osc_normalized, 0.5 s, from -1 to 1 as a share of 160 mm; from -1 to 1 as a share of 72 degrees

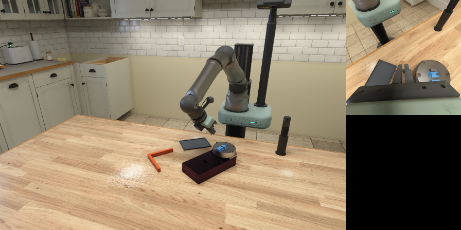R 540 -69 117, -55 35 -76, 53 85 1, 6. Base. Camera 1518 95 608, -87 -32 -38, -34 94 -2

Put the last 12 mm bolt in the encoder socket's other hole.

[0.104, 0.104, 0.038, 0.091, 0.076, -0.407, 1.00, 0.000, 0.000, 0.000]
